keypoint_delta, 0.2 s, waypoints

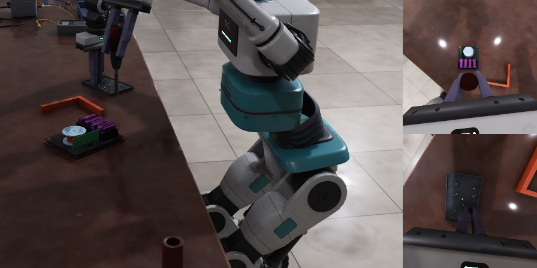R -308 742 1979, -5 100 4, -68 0 -73, 10. L -212 539 1670, -24 90 -36, -84 -1 54, 38. Base. Camera 758, 2 42 91, 100 -4 0

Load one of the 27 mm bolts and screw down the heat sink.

R501502500492499493505499507 L500499500510501494490500507 B500500500
